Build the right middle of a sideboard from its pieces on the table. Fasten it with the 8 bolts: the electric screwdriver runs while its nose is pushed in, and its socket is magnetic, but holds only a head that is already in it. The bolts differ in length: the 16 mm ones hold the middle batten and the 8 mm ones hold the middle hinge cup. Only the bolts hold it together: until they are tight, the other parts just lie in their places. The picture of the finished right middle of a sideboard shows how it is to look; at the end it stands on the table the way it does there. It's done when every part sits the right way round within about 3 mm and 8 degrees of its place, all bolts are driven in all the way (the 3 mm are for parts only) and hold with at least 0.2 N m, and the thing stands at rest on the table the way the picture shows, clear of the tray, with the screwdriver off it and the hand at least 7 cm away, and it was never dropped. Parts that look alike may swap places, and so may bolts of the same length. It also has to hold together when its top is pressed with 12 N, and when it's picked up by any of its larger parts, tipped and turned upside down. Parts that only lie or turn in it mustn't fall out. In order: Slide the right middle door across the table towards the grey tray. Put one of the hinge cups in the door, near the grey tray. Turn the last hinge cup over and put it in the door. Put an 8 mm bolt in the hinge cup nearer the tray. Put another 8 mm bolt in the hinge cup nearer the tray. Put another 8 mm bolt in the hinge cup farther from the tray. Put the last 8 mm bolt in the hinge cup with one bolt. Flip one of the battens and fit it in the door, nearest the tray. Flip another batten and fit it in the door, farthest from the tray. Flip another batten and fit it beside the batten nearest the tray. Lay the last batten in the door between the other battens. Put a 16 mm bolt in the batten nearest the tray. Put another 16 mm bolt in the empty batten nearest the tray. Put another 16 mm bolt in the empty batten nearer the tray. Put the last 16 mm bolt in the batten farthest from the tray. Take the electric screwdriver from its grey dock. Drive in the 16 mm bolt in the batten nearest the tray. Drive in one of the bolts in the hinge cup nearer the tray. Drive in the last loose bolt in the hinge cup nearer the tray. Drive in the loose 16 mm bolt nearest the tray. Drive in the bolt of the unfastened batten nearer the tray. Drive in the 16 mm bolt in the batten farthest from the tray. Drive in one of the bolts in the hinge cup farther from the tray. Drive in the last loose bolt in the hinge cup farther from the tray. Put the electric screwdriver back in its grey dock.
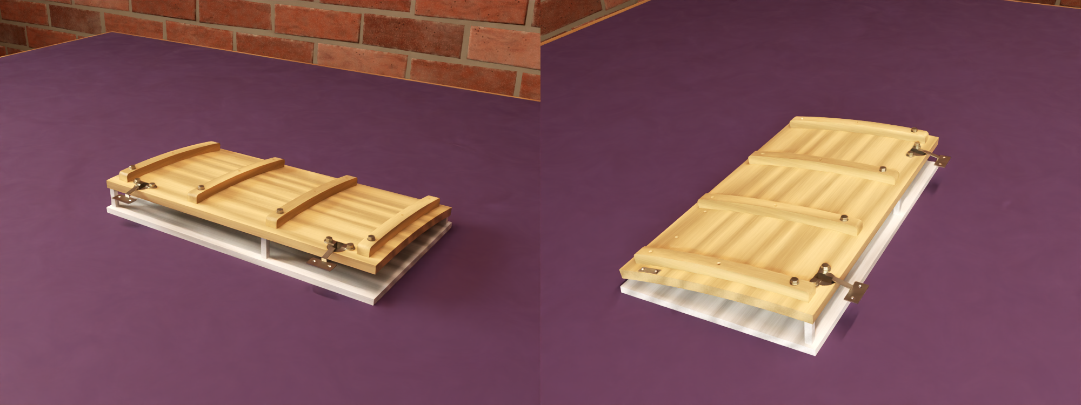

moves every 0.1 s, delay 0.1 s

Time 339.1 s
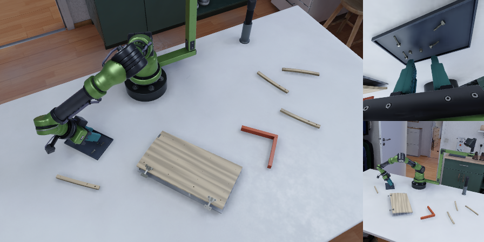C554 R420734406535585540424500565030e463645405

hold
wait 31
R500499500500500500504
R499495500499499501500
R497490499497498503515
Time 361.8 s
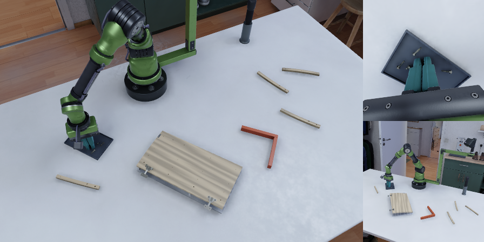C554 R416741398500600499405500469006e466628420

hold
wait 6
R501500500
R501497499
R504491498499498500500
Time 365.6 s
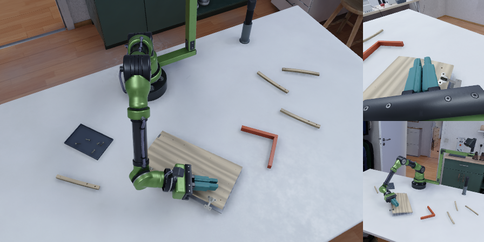C554 R523724353596526502502499400006e468650403

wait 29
R500500497
R500501493
R501502489
R501502485
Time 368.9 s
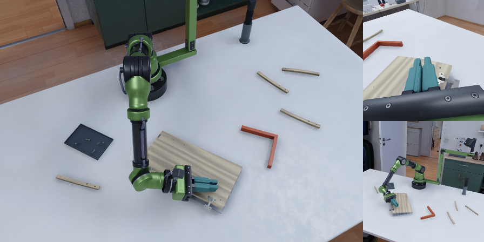C554 R523724351596526502502499400006e468652401

R501503484500500500500
R501504486
R500504491500500500500
R500504496
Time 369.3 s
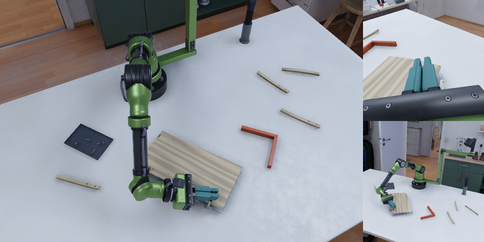C554 R524726344596526502503499400006e468657399

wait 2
R500500500
hold
Re495500500
hold
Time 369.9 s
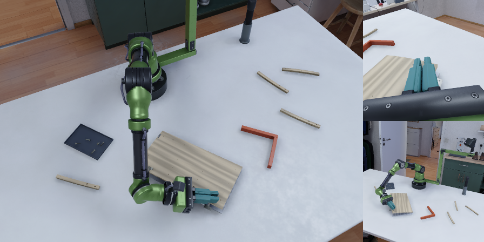C554 R524727344596526502503499400006e467658399

R500500500500500498500
R500501500500500497500
hold
R500502500
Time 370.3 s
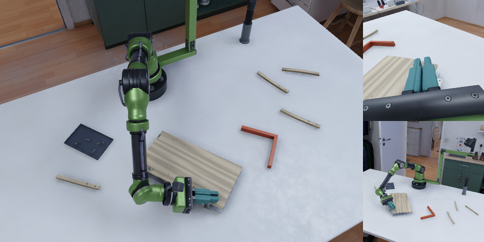C554 R523727344597524502502499400006e466659398

R500503500
R500503500
hold
hold
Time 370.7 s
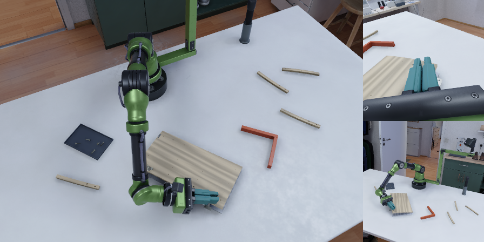C554 R524727344597523502503499400006e466659398

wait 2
R500502501
R500499501
R500496501
R500497500
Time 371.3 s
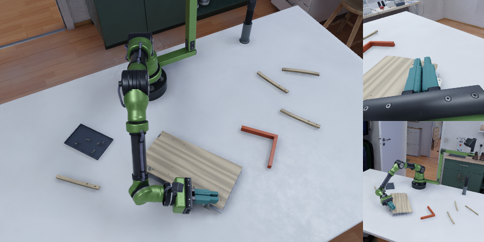C554 R524727344597524502502499400006e466658398

hold
R500501500
hold
hold
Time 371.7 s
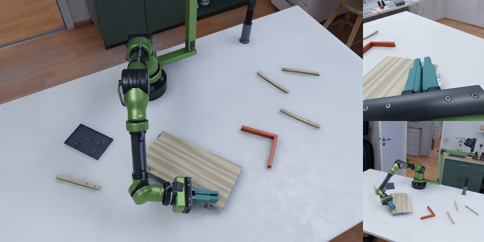C554 R524727344597524502503499400006e466659398

hold
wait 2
Re492500499
hold
R500500499499500500500
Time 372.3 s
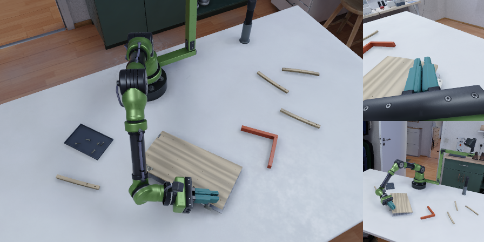C554 R524727344597524502502499400006e464659398

R500501500497499499500
R500501500496498499500
R500501500497499499500
R500502500
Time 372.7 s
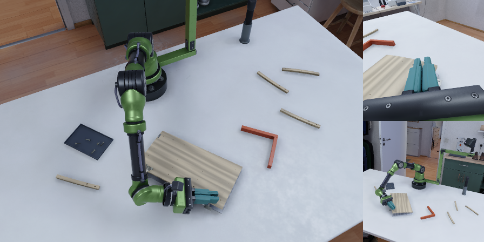C554 R524727344597523503504494400006e463660398

R500503500
R500502500
R500503500
hold
hold
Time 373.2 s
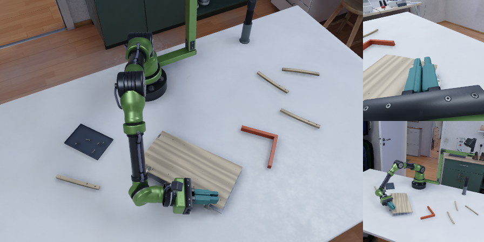C554 R524727344598522503504494400006e463660398

hold
R500502500
R500499500
R500497500
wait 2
